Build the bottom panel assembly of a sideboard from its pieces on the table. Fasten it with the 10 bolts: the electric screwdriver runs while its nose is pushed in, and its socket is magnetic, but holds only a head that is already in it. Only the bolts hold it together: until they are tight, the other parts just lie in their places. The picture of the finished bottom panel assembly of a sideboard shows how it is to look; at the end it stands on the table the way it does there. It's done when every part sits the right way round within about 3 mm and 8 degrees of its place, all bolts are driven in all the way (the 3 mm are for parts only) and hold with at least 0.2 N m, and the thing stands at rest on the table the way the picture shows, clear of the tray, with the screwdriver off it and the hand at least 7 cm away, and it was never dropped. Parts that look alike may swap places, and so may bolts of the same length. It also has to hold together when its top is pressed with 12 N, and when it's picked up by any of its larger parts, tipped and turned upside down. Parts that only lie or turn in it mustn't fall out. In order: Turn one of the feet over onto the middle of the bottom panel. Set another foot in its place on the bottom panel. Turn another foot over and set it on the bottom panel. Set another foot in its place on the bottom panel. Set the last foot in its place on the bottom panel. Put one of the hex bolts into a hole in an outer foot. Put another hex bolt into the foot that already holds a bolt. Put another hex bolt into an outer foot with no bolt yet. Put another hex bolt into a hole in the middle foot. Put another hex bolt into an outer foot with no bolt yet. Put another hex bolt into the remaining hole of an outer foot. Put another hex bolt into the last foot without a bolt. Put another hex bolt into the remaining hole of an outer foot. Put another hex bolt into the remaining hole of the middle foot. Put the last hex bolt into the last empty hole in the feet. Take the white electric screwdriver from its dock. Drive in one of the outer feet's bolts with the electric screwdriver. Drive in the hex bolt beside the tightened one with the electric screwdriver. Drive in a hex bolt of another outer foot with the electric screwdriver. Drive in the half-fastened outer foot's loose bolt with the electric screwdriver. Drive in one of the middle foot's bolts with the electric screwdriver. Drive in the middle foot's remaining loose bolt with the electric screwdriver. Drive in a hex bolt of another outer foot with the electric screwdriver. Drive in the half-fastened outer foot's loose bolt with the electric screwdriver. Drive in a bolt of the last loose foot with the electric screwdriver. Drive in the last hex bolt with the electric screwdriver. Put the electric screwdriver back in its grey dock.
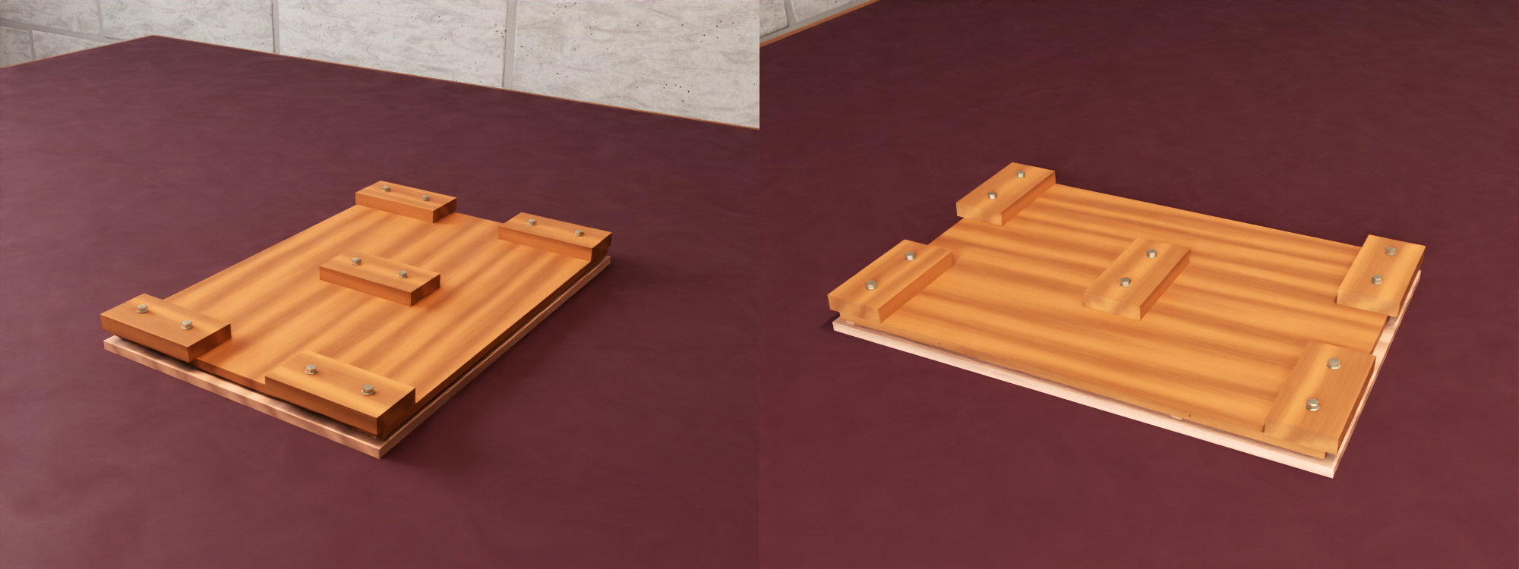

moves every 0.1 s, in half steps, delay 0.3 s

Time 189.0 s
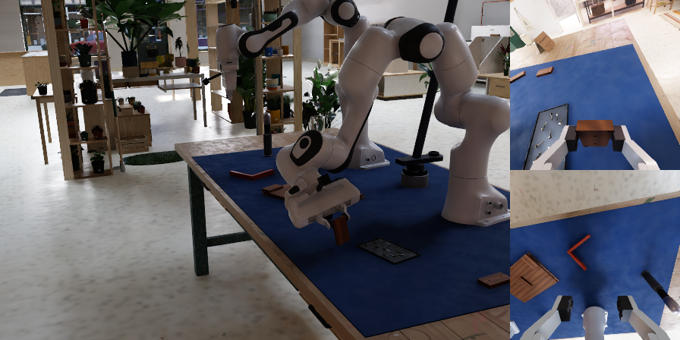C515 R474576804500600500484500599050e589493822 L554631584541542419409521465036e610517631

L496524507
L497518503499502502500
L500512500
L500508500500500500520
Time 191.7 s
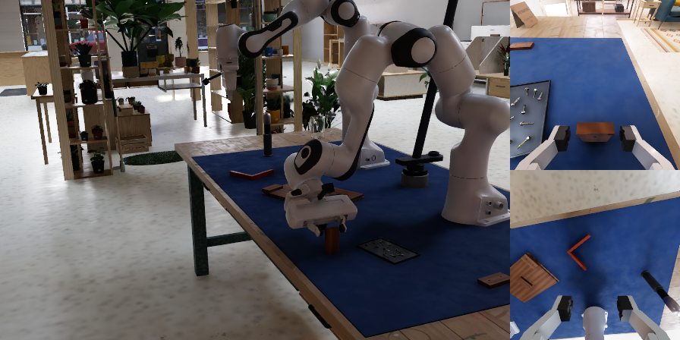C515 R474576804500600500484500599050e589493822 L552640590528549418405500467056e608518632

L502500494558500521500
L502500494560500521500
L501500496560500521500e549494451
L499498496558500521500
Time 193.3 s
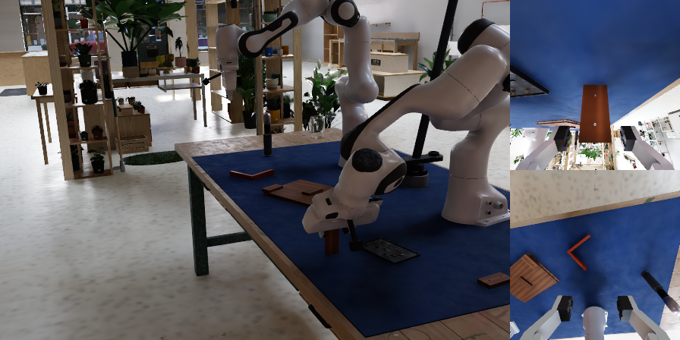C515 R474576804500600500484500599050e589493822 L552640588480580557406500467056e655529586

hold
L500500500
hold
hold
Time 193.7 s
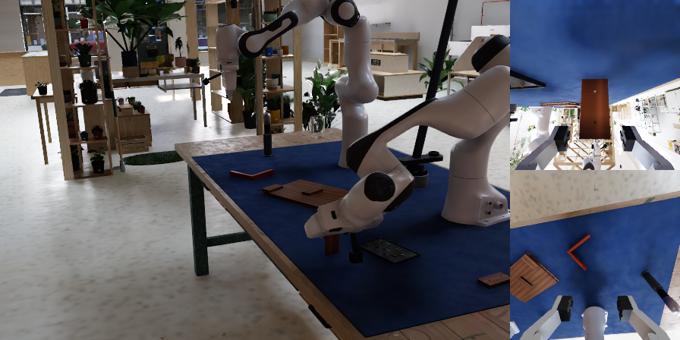C515 R474576804500600500484500599050e589493822 L553640588475565572405500468056e660539580

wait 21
L499502502
L498502506
L498504508
L498504508500498500500
L498504508
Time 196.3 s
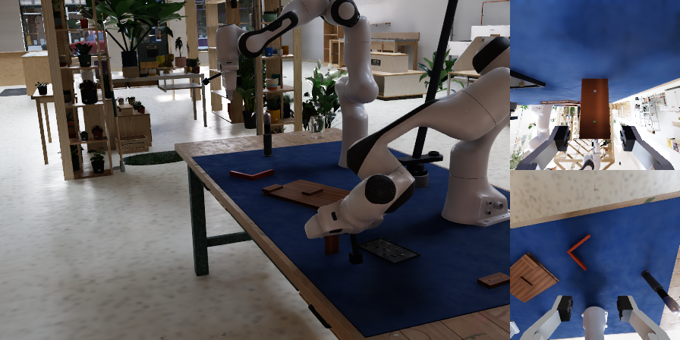C515 R474576804500600500484500599050e589493822 L552640588475564572405500467056e660539580

L498502508
hold
hold
L500500500500500500494
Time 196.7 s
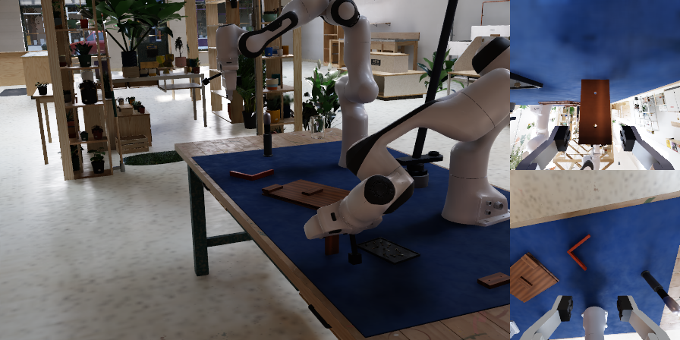C515 R474576804500600500484500599050e589493822 L552641589474564572406500467056e660539580

hold
hold
hold
L500500500500500500494
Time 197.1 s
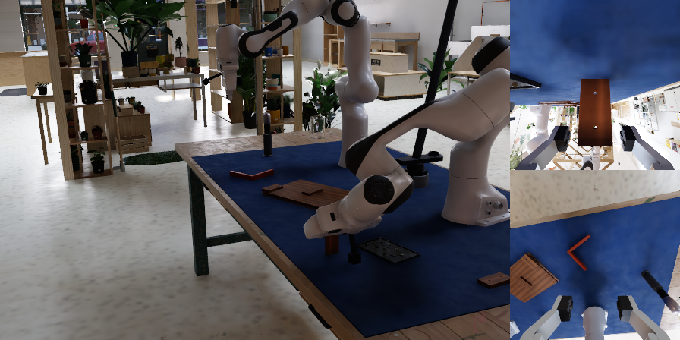C515 R474576804500600500484500599050e589493822 L552641590474564572406500467056e659539580

hold
L500500500500500500494
hold
L500500500500500500494
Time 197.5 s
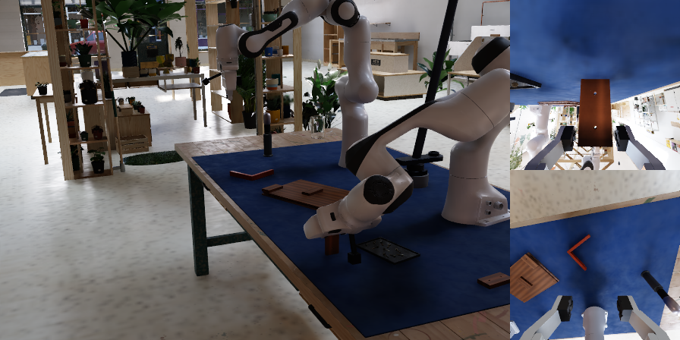C515 R474576804500600500484500599050e589493822 L552641590474564572406500467044e659539580

hold
hold
hold
L500500500500500500494
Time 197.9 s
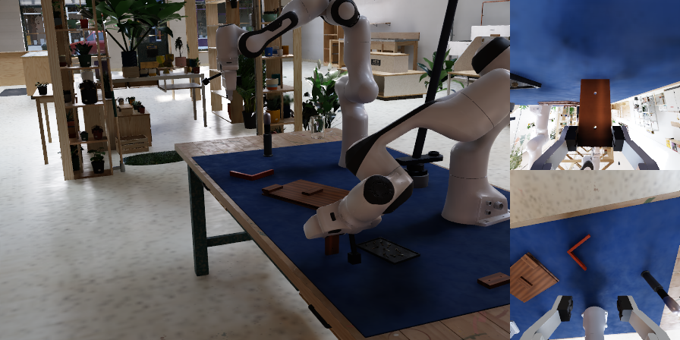C515 R474576804500600500484500599050e589493822 L552641590474564572406500467036e659539580

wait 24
L500496500
L500490500
L501482504499502496500
L503476511497506491500
L503472524493512481500
L504472535491518474500
L506476548486526464500
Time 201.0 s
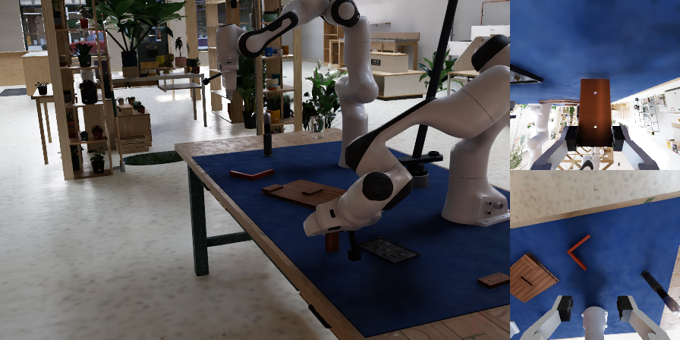C515 R474576804500600500484500599050e589493822 L552638591476565572406502467036e659538580

L510482556480530456500
L508486568472534455500
L511492571465534457500
L509494576460536462500
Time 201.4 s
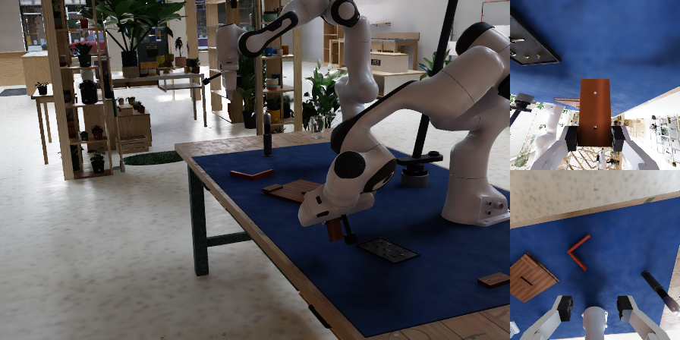C515 R474576804500600500484500599050e589493822 L553633599501573569404520480036e651529586

L511496579457536465500
L513500586454538473500
L516502589452538480500e448472570
L518504594449540490500
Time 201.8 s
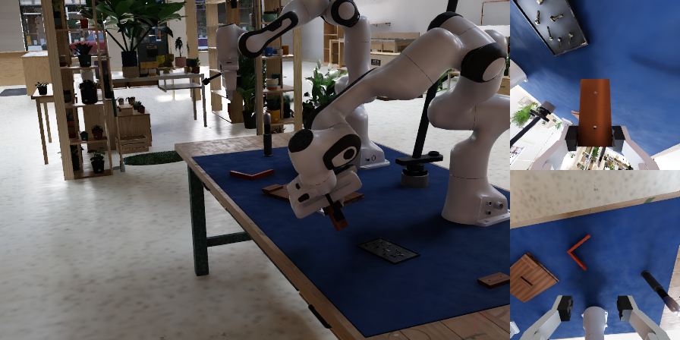C515 R474576804500600500484500599050e589493822 L555631614538581544411545494036e636521598

L520504597450542499500
L523502598452542506500
L528502597457540511500
L531502600461540517500
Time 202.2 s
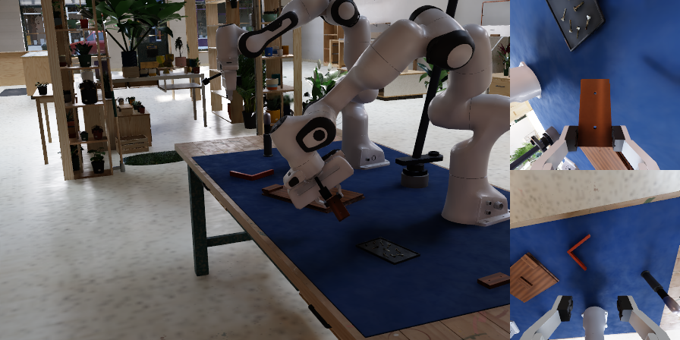C515 R474576804500600500484500599050e589493822 L559632633555583502417555499036e624515613

L533502601466542521500
L538502598471542524500e506476567
L541504597478540529500
L546506594485540529500
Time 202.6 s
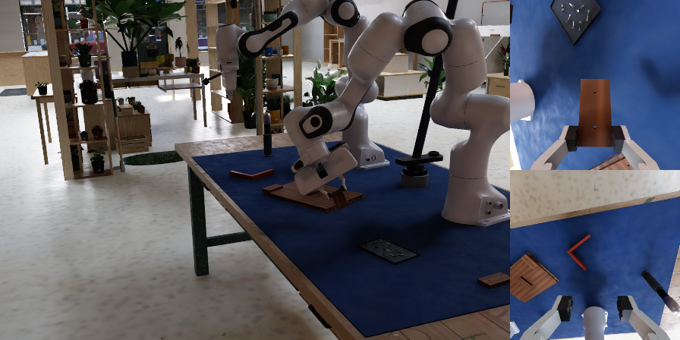C515 R474576804500600500484500599050e589493822 L565632653542582461413548508036e620508630

L550506594488540530500
L558508590495542530500
L563510587499542529500
L565514579504542527500
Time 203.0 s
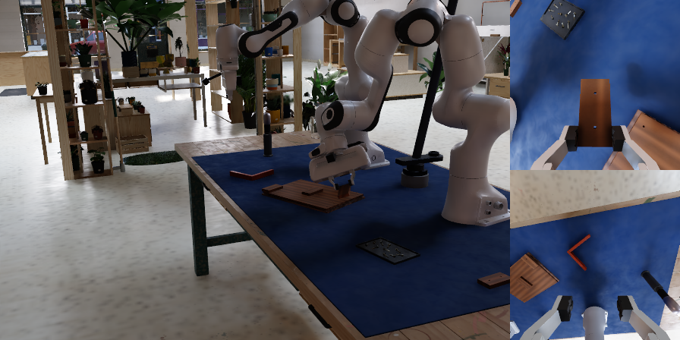C515 R474576804500600500484500599050e589493822 L573633673510579440410532528036e622503644

L567518574509542524500e520490536
L560516561510538520500
L552514548510530516500
L538510533507522511500
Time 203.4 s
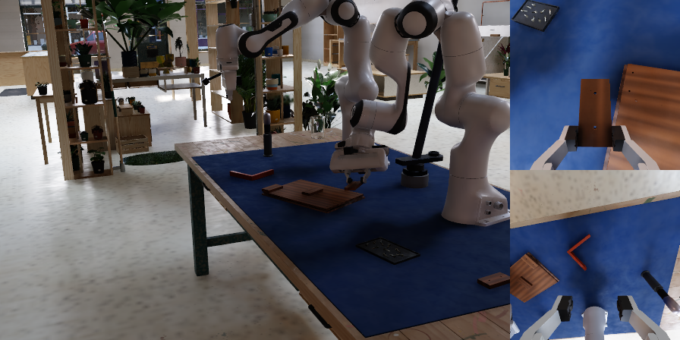C515 R474576804500600500484500599050e589493822 L586636691474577442417513555036e628499656

L525508521505514506500
L511504512503508503500
hold
L500500500
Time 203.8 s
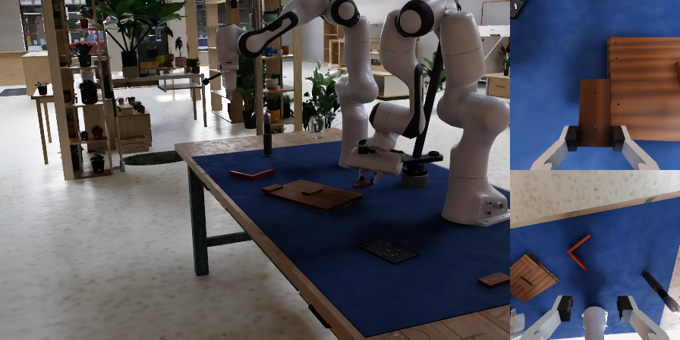C515 R474576804500600500484500599050e589493822 L596638700455576454429501571036e631499662

hold
hold
hold
hold
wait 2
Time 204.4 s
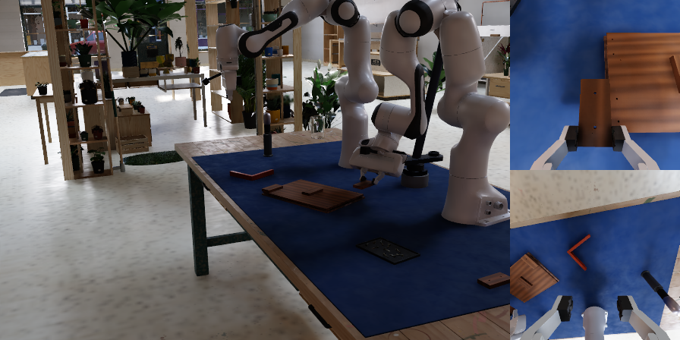C515 R474576804500600500484500599050e589493822 L597639701453577456431500572036e631499662

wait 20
L496504505
L491508510
L481514521500498500500
L473520531
L473526531498498499500
L479530525
L487528515
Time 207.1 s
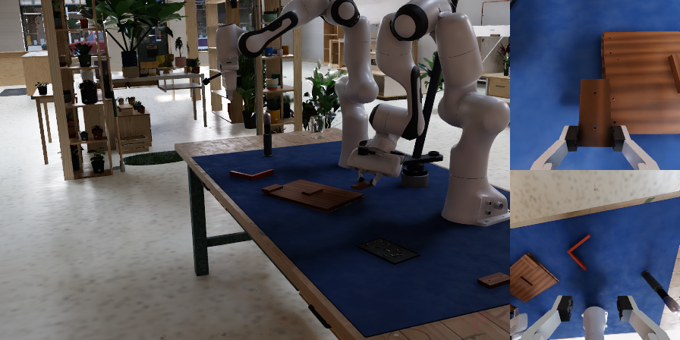C515 R474576804500600500484500599050e589493822 L595640703453577456431500572036e625501662

L494524506
L499518502
L501514503
L500508500
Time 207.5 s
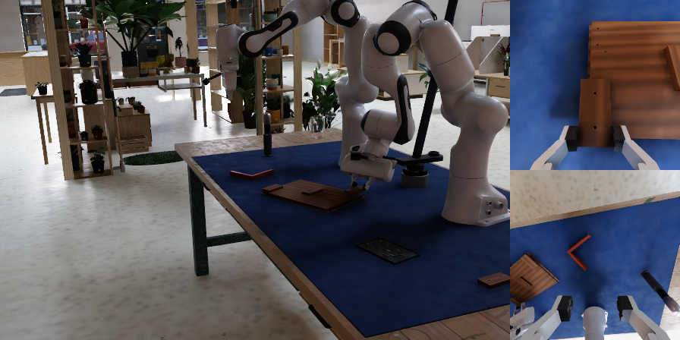C515 R474576804500600500484500599050e589493822 L591646708454576454430501571036e614510663

L500504500
L500502500
hold
hold
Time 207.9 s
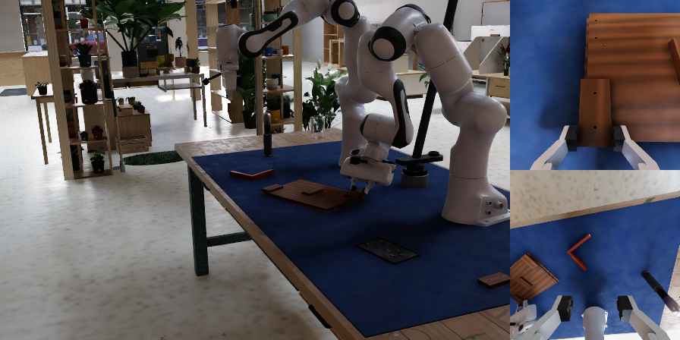C515 R474576804500600500484500599050e589493822 L590649708454576454430501571036e611512664

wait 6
L500500500501500498514
hold
L500500500500500500500
hold
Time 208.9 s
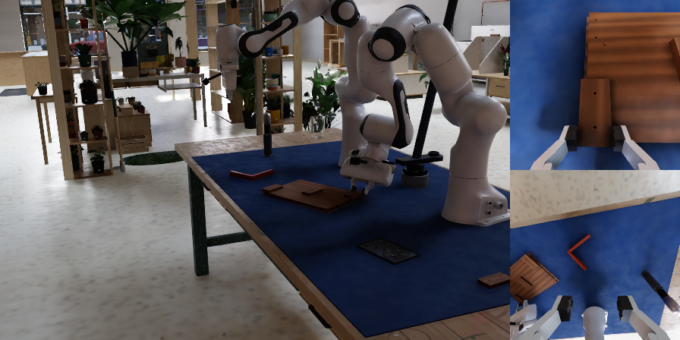C515 R474576804500600500484500599050e589493822 L590650708454576455430501572036e610512664

hold
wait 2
L501498498503500499500
L499496497506500494500
L494496494516500484500e509488459
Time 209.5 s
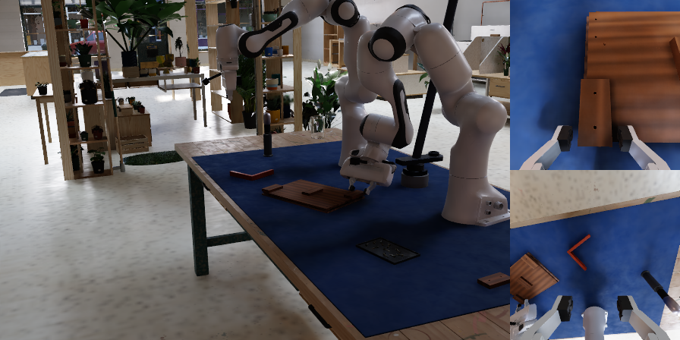C515 R474576804500600500484500599050e589493822 L590650708454577455430501572050e610512664

L490500493527500473500
L487504488537500463500
L488506486541500456500
L488506486544500455500
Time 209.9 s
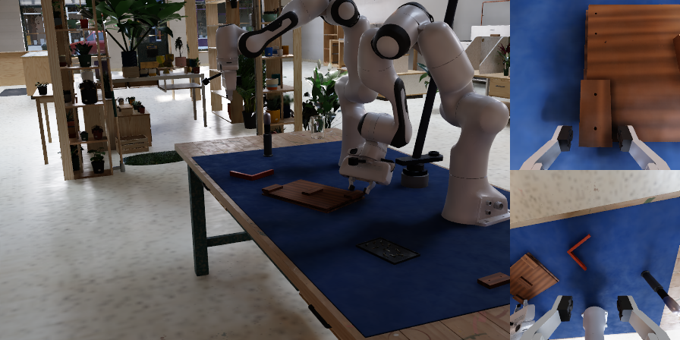C515 R474576804500600500484500599050e589493822 L590649708461583461430500572050e612511660

L487504489540498460500e489528404
L488502492531498470500
L493502496521500481500
hold
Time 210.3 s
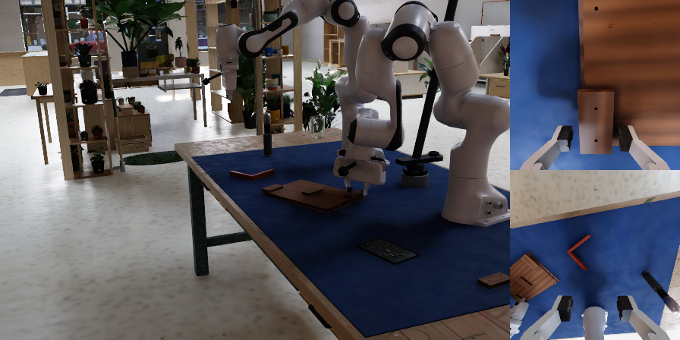C515 R474576804500600500484500599050e589493822 L587650705488598488431500572050e613511643

hold
hold
hold
hold
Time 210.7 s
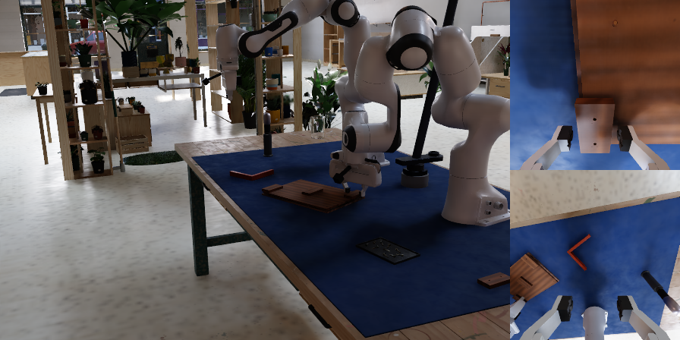C515 R474576804500600500484500599050e589493822 L586650705499600500431499572050e611515631

hold
L501500498501500498500
hold
L500500500
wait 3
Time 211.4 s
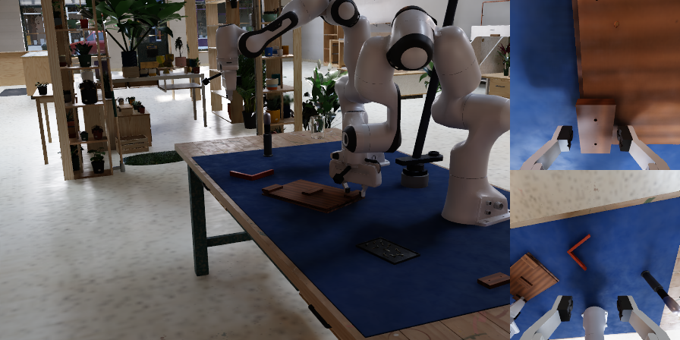C515 R474576804500600500484500599050e589493822 L586650704500600500430500572050e611515631

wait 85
L500496500
L500490500
L497482495500496500500
L491476489500490500500
L482474477500482500500
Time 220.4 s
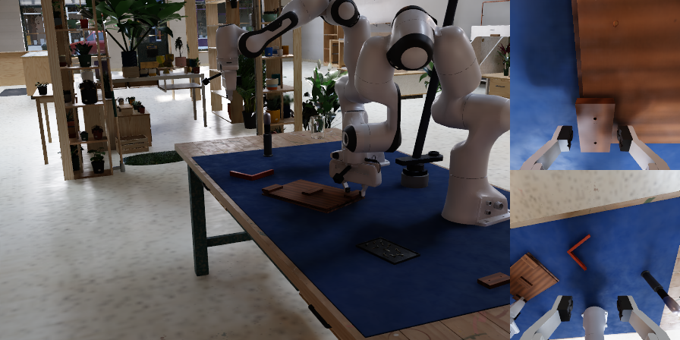C515 R474576804500600500484500599050e589493822 L586650704500600500431500572050e612515631

L472474464500474500504
L460480447500462500500
L452488432500454500500
L450494419500450500500
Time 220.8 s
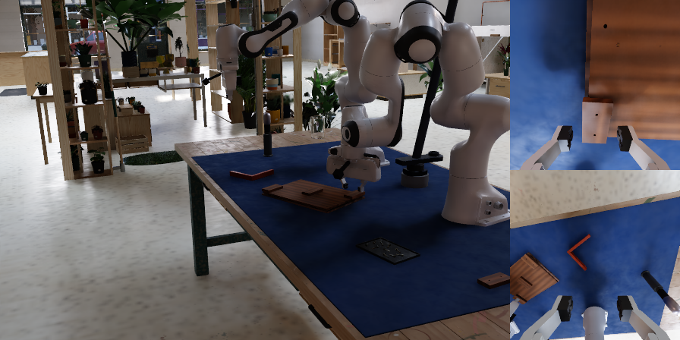C515 R474576804500600500484500599050e589493822 L584645701500600500424500565050e617511630

L451498409500450500500
L456500402500454500500e526498471
L463500400500458500500
L471500399500460500500
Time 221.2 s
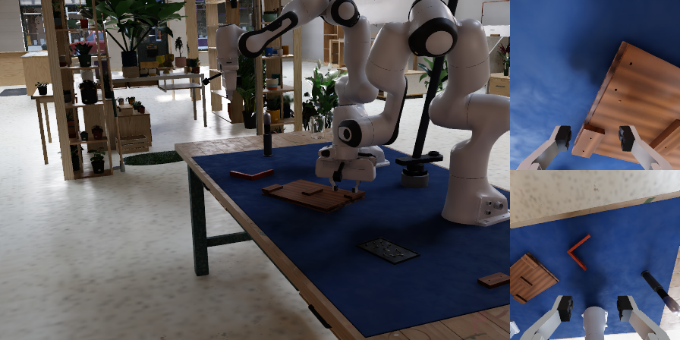C515 R474576804500600500484500599050e589493822 L574642686500600500407500536054e623508627

L476498398500462500500
L483498394500464500500
L490500392498468499500e533496477
L496500394498470499500
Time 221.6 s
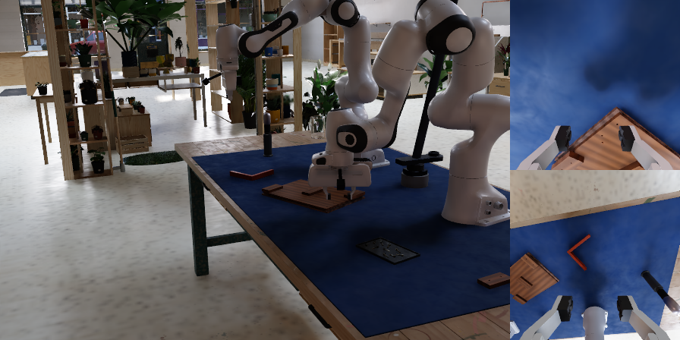C515 R474576804500600500484500599050e589493822 L567642665500600500400500506054e629507621

L500500393500468500500
L509500394499470502500
L514500395499470502504
L520498397498470499500
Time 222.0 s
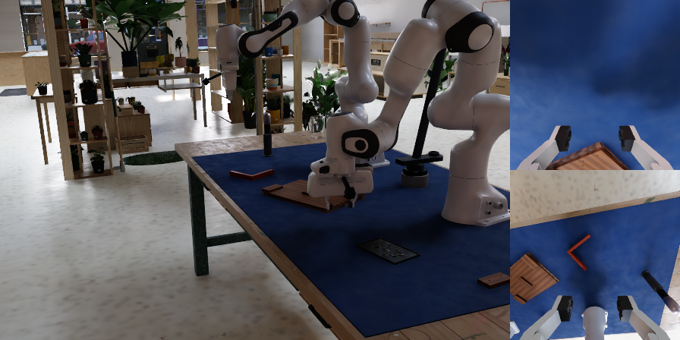C515 R474576804500600500484500599050e589493822 L565642642500600500402500482054e636506616

L524498398498472499500e535498484
L532498399500472500497
L536500400500470500500
L540500401498470499500
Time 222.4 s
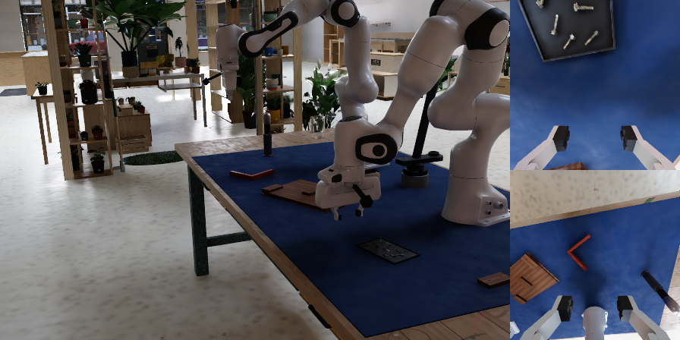C515 R474576804500600500484500599050e589493822 L568642620500600500408500461058e642505614

L545500403498470499500
L551498405500470500500
L556498411500468500500
L559500414500468500500e536500493
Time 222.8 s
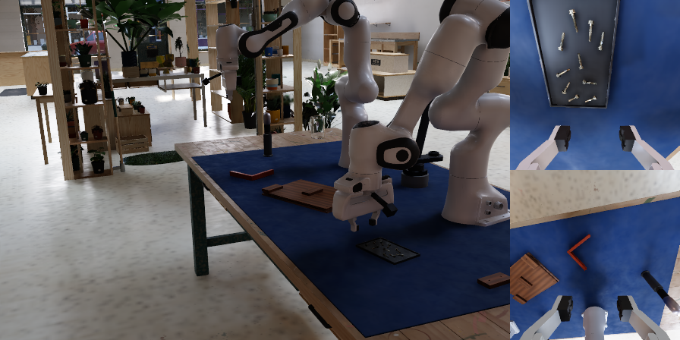C515 R474576804500600500484500599050e589493822 L577642599500600500419500442055e650505611

L565500416498466499500
L570500417498464499500
L571498422500462500500
L575498423500460500500
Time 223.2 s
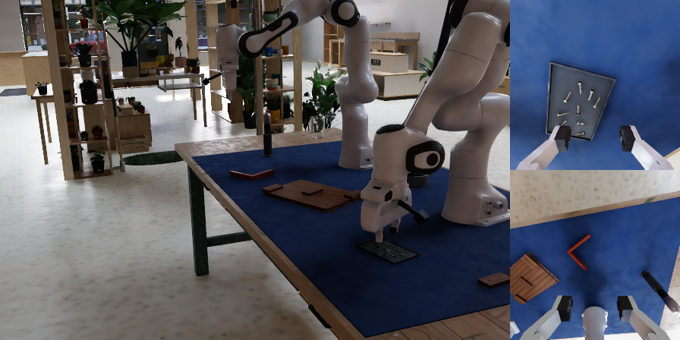C515 R474576804500600500484500599050e589493822 L589642581500600500434500424055e657504609

L576498426500458500500
L581498431498454499500e532500500
L585500437498450499500
L586498441500448500500
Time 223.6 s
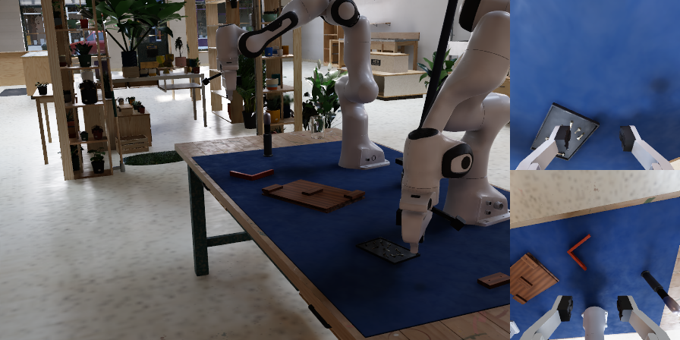C515 R474576804500600500484500599050e589493822 L604641564500600500458500409055e663504609

L587498444500444500500
L583496449501442498500
L575496457501444498500
L562496465498450499500
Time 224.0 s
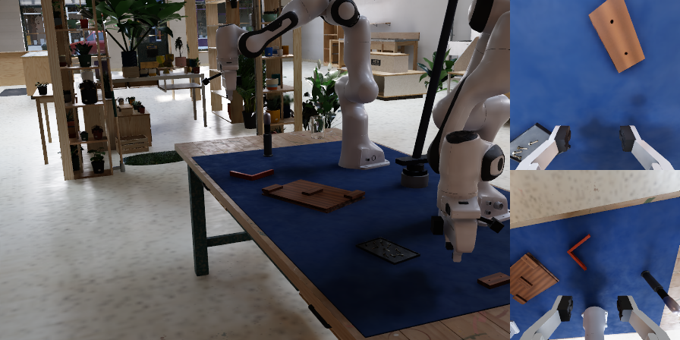C515 R474576804500600500484500599050e589493822 L622641551499600500495500400055e669504609

L550498474498458499500
L533498481500472500500
L521498488500482500500
L509500497
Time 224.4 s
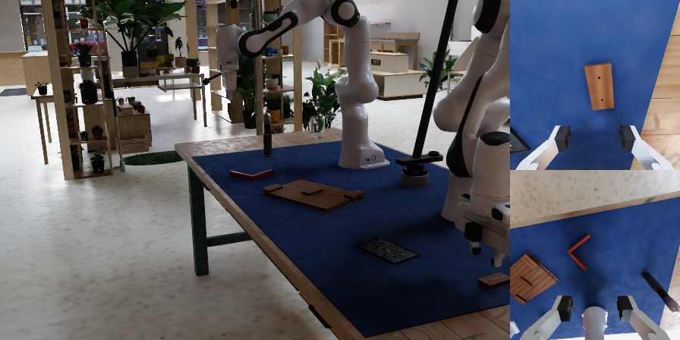C515 R474576804500600500484500599050e589493822 L637640543500600500534500406055e673504610

hold
L500500500
hold
hold
